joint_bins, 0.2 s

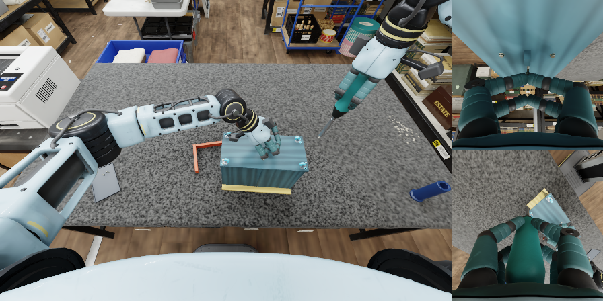R joints 97 63 -77 105 -82 107 88, 454 -289 1157, 2 0 -100, -71 71 -1, 8, tips 21 -12 128, 19 13 129, -19 7 128, -19 -9 128. L joints 69 13 -86 86 -91 49 60, 439 -158 975, -4 -67 -74, 100 -7 0, 0, tips 19 6 109, 19 -6 109, -19 -6 109, -19 6 109. Torso joints 770. Base. Head 0 58. Camera 124 -2 1456, 53 0 -85, 0 -100 0

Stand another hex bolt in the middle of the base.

128 128 128 128 128 128 128 0 128 128 128 128 128 128 128 128 128 128 128 128 127 128 128 127 128 127 127 0 128 128 128 128 128 128 128 128 128 128 128 128 128 128 128 128 128 128
